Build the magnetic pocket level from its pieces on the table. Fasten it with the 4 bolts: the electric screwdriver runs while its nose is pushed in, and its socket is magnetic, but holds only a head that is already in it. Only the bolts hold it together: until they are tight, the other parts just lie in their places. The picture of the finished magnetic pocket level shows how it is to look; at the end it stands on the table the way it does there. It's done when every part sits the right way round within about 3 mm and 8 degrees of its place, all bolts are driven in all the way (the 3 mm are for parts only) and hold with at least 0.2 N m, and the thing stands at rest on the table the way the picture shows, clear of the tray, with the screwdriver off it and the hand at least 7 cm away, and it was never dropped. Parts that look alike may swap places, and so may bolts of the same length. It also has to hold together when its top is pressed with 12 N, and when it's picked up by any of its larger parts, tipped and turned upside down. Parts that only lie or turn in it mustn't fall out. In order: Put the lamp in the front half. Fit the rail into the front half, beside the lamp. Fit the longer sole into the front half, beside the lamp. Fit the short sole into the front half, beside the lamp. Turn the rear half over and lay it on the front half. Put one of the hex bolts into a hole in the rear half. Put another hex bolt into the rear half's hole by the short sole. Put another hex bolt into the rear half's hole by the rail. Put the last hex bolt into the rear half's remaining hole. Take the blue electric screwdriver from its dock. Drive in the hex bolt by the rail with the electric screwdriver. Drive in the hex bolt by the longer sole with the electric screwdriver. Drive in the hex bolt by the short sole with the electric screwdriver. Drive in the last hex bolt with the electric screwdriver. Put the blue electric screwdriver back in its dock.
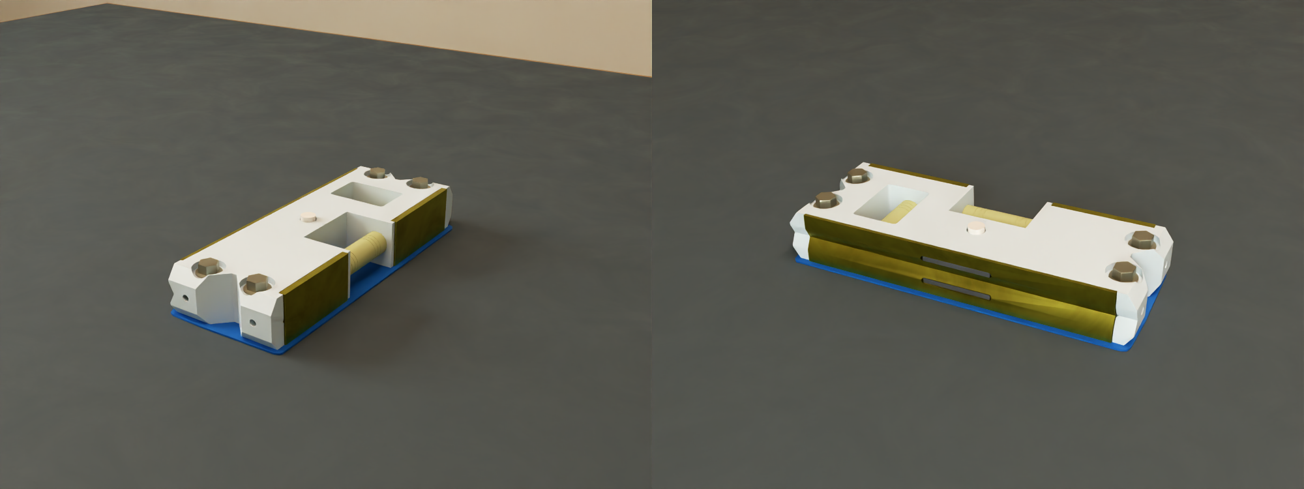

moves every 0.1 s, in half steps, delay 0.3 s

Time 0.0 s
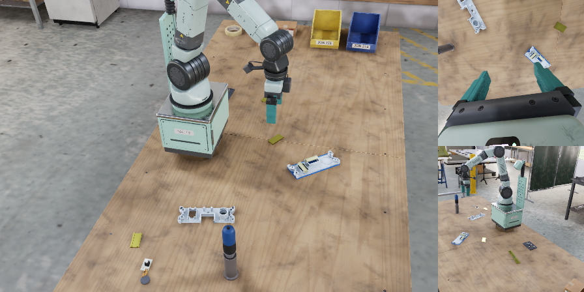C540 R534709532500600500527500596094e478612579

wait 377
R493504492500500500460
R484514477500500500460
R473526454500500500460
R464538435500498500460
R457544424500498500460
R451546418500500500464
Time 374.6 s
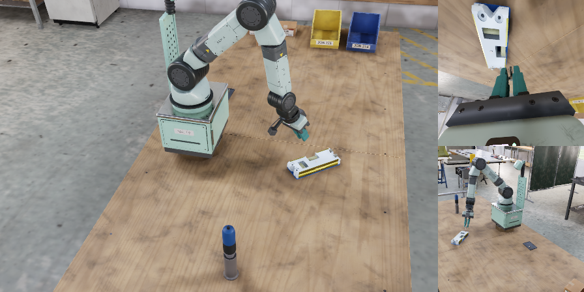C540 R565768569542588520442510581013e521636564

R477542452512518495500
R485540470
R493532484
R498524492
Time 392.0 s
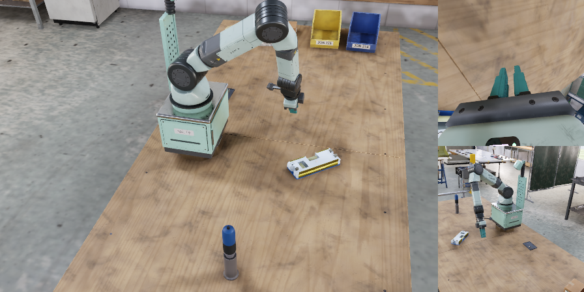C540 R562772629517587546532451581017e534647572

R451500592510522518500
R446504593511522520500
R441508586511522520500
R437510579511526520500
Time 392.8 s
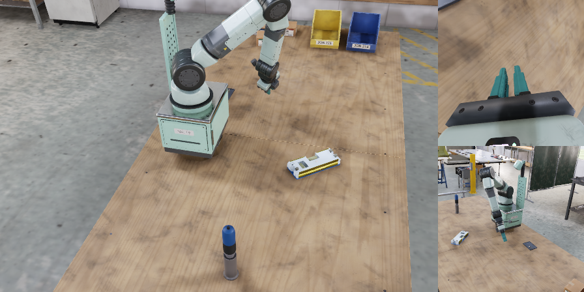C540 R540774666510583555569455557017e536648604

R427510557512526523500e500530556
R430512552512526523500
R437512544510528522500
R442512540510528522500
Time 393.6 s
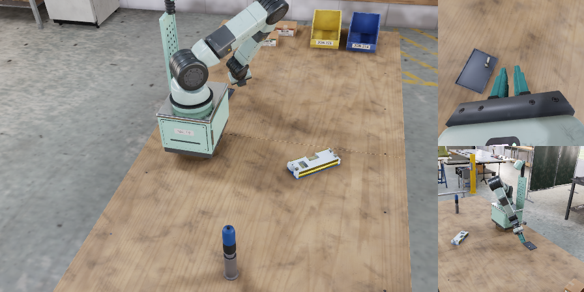C540 R511779689508576564596477515017e538661628

R463516524510524522500
R467524520505516515500
R476530514503508506500e499548525
R489530503
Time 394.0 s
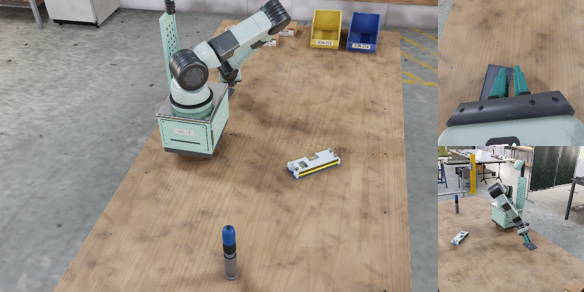C540 R500782696508572569600495494017e541674632

R498524496
hold
hold
R500500500
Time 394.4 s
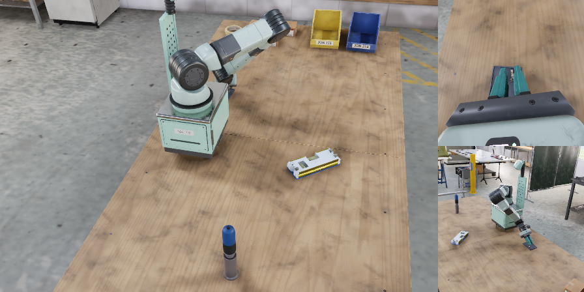C540 R496788698509571570599500488017e542685636

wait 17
R500502500
R500506500
R499508502
R501510503
R502510501
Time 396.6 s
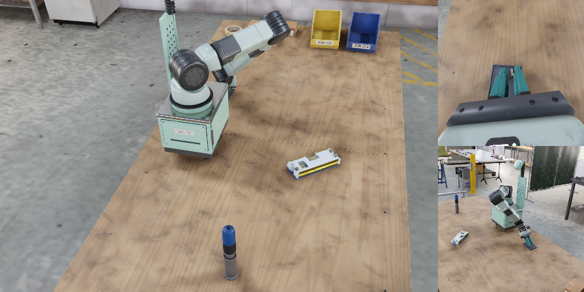C540 R496788698508571570599499489017e542687636

R500510500
R498508499
R498508499
R500506500
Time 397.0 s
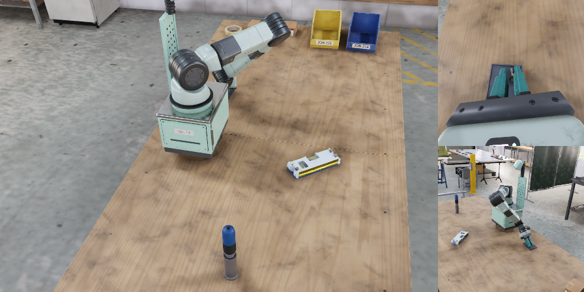C540 R496791698508571570599499489017e542689636

R500506500
hold
R500504500
R502504501
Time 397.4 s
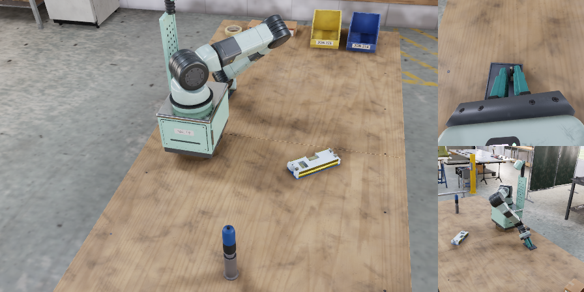C540 R496792698508571570599499489017e543691637

R500504500
R500500500
hold
hold
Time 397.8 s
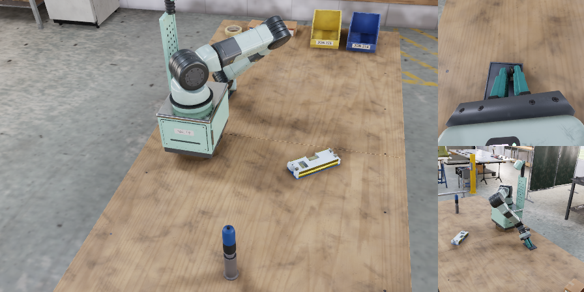C540 R496793698508571570599499489017e543692637

hold
hold
hold
hold
R500500500500500500483
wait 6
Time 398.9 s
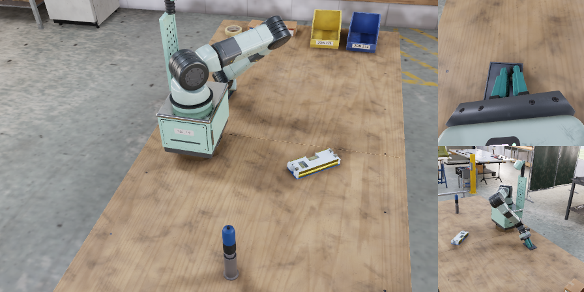C540 R496793698508571570599499489014e543692637

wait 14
R500492500
R503482499
R511476493498498499500
R520474482496494495500
R530480473492488486500
R535488467487482479500
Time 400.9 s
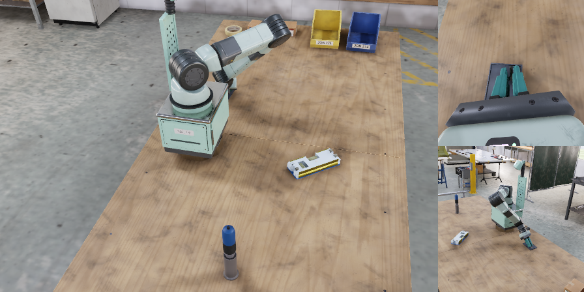C540 R497791698508571570599499489013e543690636

R543492462483478474500
R546494457482476476500
R548496454482476476500e479440497
R546496453482476476500
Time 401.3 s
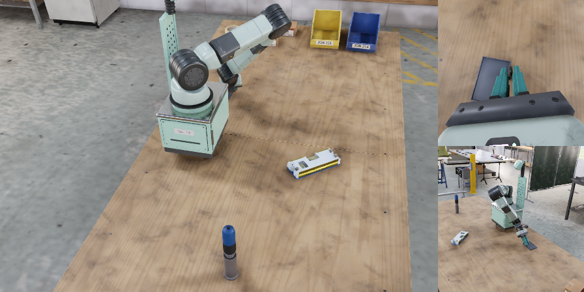C540 R503787692510575566599487500013e542679633

R550494446484476477500
R556492436484476477500
R562494430482474476500
R564498431481474477500
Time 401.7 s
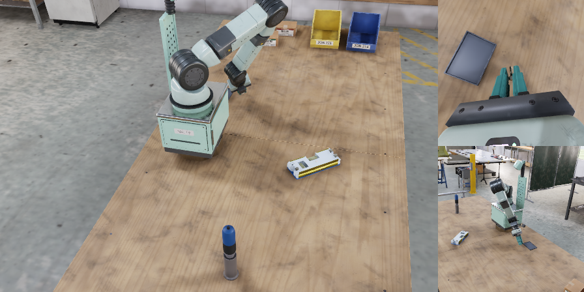C540 R513786682513581558593470520013e538666632

R561498431483474478500e493468477
R558498432483474478500
R559498423483474478500
R559496414483474478500
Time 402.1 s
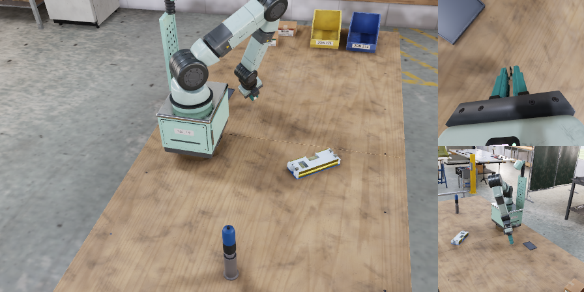C540 R527785667517585550581459542013e536657625

R552496410484474479500
R552496403483474478500
R551496400482474480500e501486463
R551494400482474480500
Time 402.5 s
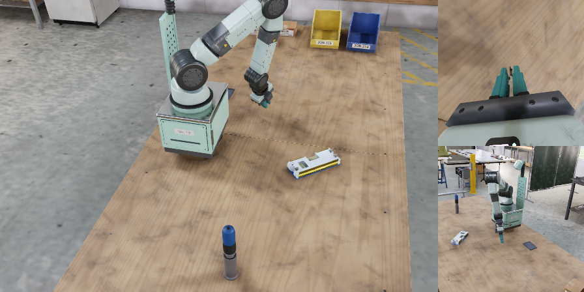C540 R539784649522588543563454562013e536652619

R546494397482474480500
R535496396483474481500
R526494397483474481500
R520490398483472478500e503498467
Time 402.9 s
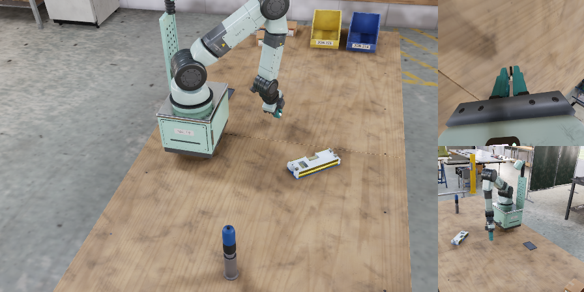C540 R550783628528589536542455579013e537649609

R516488398483472478500
R511490398483474481500
R509494397482474480500e508508463
R506496402482474480500
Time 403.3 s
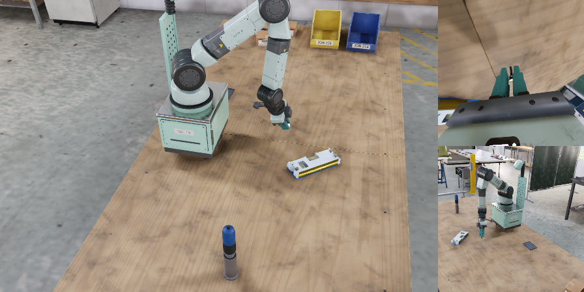C540 R555781605534589531517461590013e537648600

R501496410481474482500
R497492417482474480500
R493492424482474480500e508516470
R492492426480474479500
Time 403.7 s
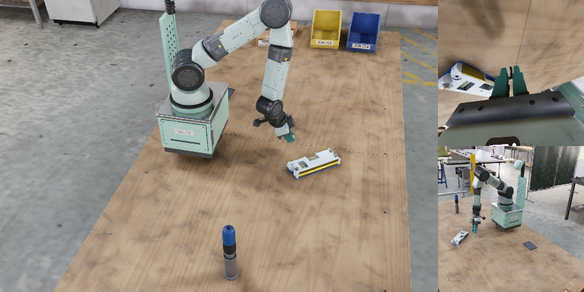C540 R557780583541587527494473596013e539650591

R494494434479474481500
R495498441481476482500
R496510456486484487500
R496522467494492494500
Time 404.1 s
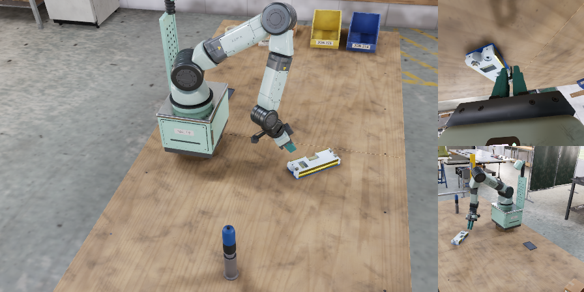C540 R556778567549584524471490595013e540653583

R498526480
R499526495
R500518500e511520504
hold
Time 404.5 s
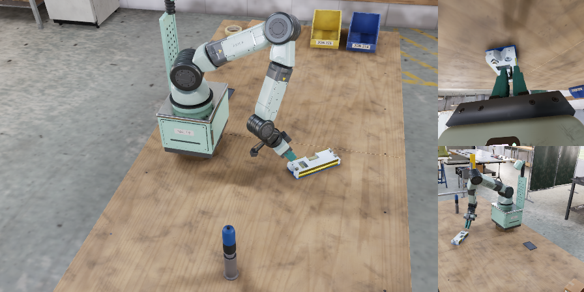C540 R555781558553582523461500592013e543659576

hold
hold
hold
hold
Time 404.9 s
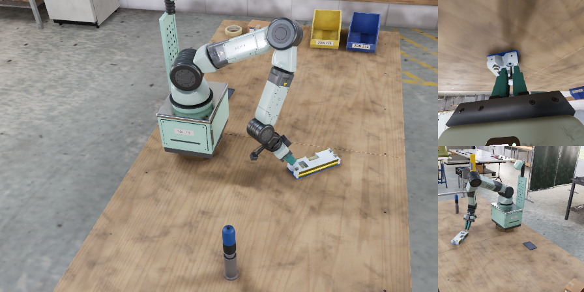C540 R555784558553582523461500592013e545663576

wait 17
R500502500498502499500
R500504500497502498500
R498506499
R498508499497502501500
R500508500
R500506500
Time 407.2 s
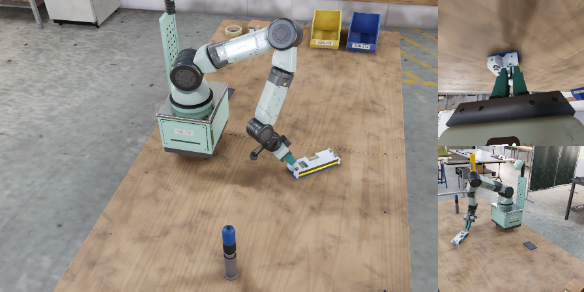C540 R555784558554582521462501592013e545664576

R500504500
R500506500
R500508500
R502510501
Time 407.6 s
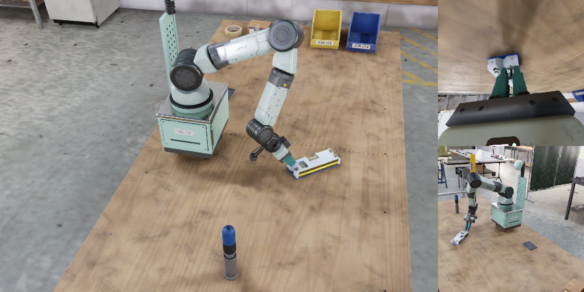C540 R555786558553582520463502593013e546665576

R502510501
R499508502
R499506502
R500506500
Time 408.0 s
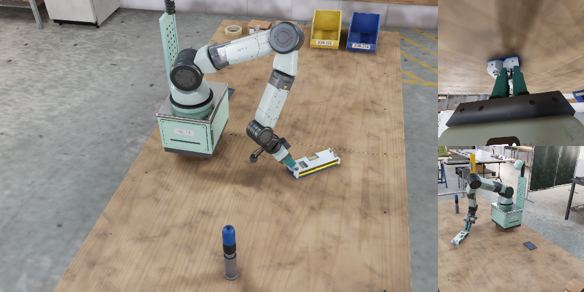C540 R555788558553582519463502593013e546667576

R500500500
hold
hold
hold
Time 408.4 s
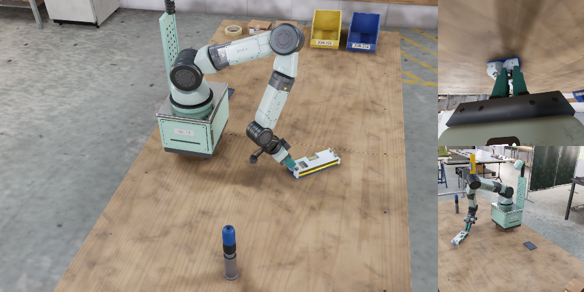C540 R555788558554582520463502593013e547668576

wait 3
R500500500500500500514
R500500500500500500506
hold
hold
R500500500
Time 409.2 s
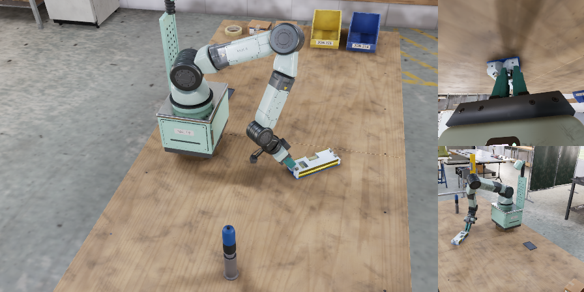C540 R555788558553582520463502593023e547668576

hold
hold
hold
hold
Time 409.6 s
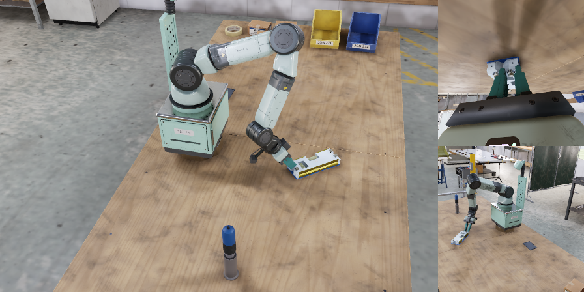C540 R554788558553582520463502593019e547668576

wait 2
R500494500
R500488500
R500478500
R500472500
R498474499
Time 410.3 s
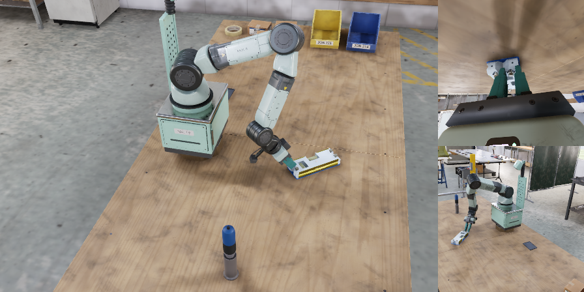C540 R554788558553582520463502593019e546667576

R498480499
hold
hold
hold
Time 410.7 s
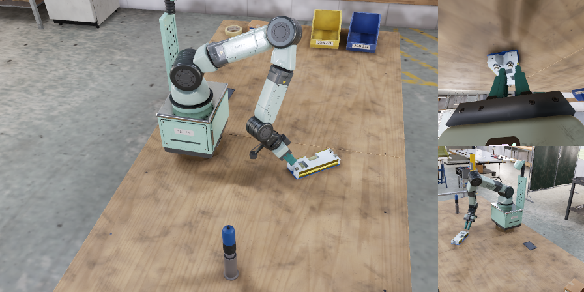C540 R554783558553582520463502593019e544662577

R500500500
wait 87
R498496492500500500540
R496490472497498501540
R493482449495496504540e490484482
R486474425493496508526
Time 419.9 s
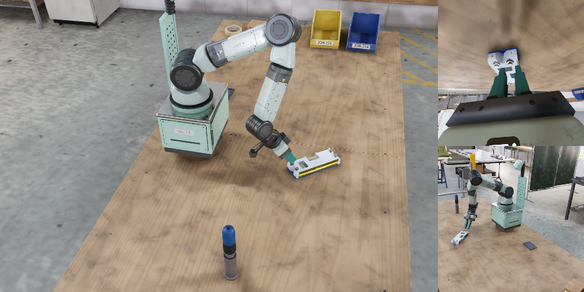C540 R554781558553582520463502593019e543660577

R481470410494494510500
R477468405493494512500e478480466
R470466408491494511500
R456464412491492511500
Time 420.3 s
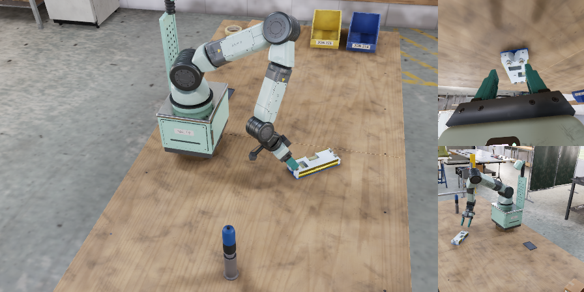C540 R552778547551584518460504592062e541657573

R444464421491492511500e479486472
R439460425491492511500
R438458424491492511500
R439458423493494512500
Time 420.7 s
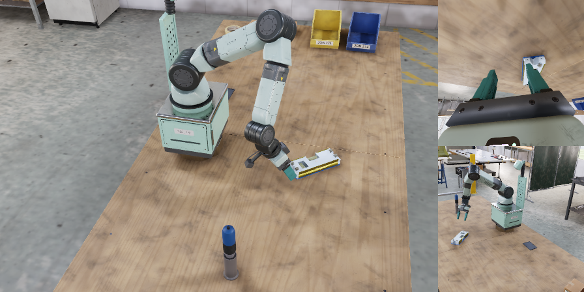C540 R544769525541590515454506589062e535652564

R441460422493494512500e486498473
R446460418493492512500
R451462418493492512500
R451466413493492512500
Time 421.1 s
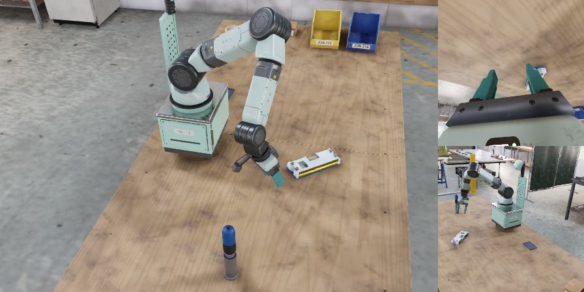C540 R532761511534593512450507586062e531649559

R454468415493492512500
R452466416493492512500
R453464417493492512500
R454464413493492512500
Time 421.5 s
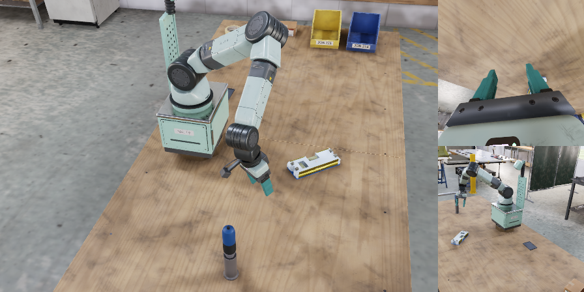C540 R519752490523597509443506582062e527651549

R457464410493492512500e482528452
R457462410493492512500
R455462414493492512500
R454462413495492513500
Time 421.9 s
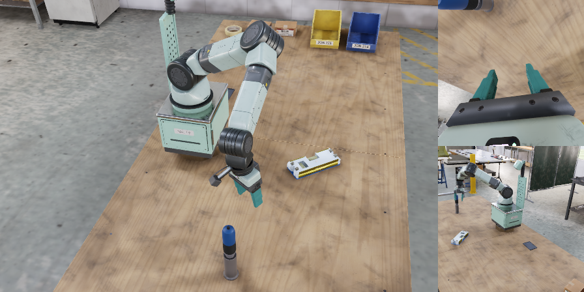C540 R509744472514599505438505578062e522656539

R457472419496492511500
R462488429495494509500
R472502449496496507500
R487516479
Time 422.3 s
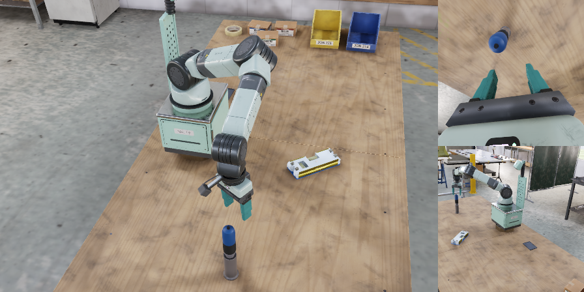C540 R500736453504600502432501574062e515662528

R497520498
hold
hold
hold
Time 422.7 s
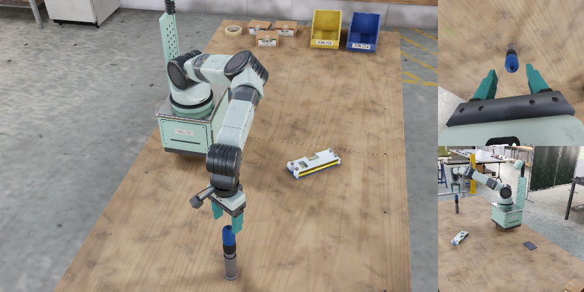C540 R495737444500600500430500572062e512666523

hold
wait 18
R500506500
R501516503
R501534503
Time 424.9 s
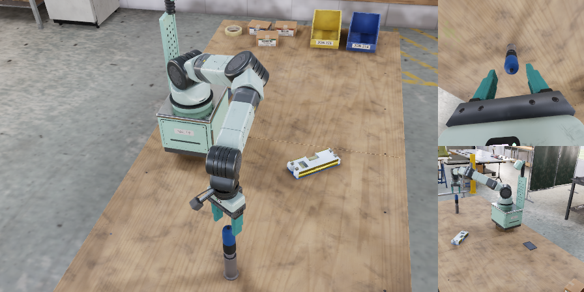C540 R494738444500600500431500572062e512666523

R500550500
R500562500500498500500
R499564502
R499552502
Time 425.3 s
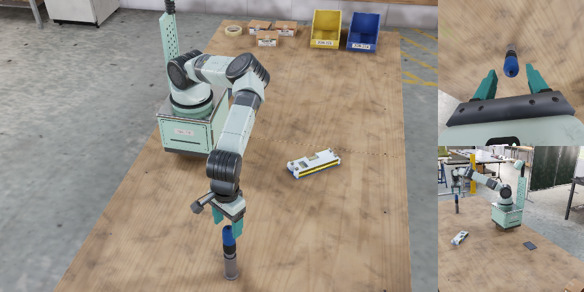C540 R495743445500600500431500572062e512667523

R500534500
R502522501
R501520503
R502516501
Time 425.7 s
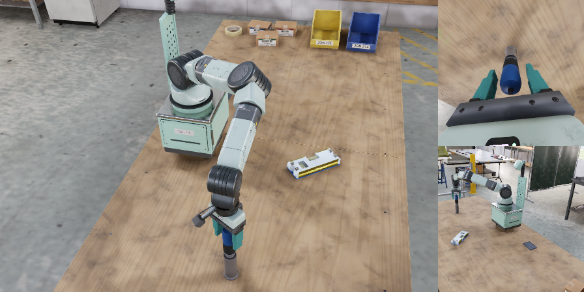C540 R494755445500600500430500571062e514673521

R500512500
R500506500
hold
R500500500500500500460
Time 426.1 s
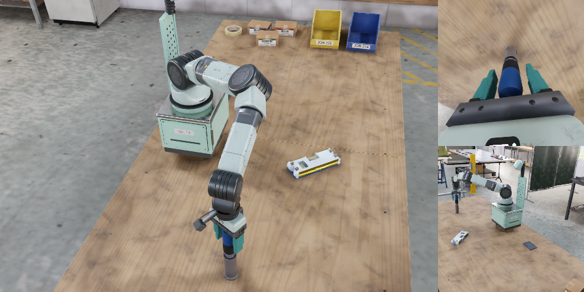C540 R495759445500600500430500571062e514676521

R500500500500500500460
R500500500500500500460
R500500500500500500460
R500500500500500500460
hold
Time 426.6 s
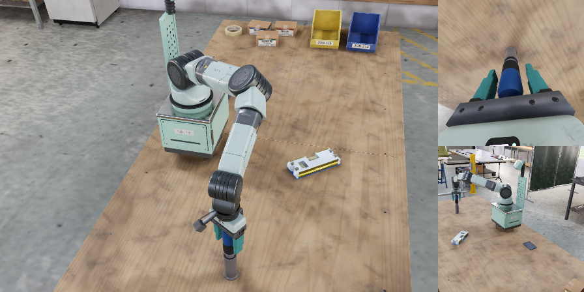C540 R495759445500600500430500571054e514676520

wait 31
R500496500
R501488498
R501478498
R501468498
R502458501
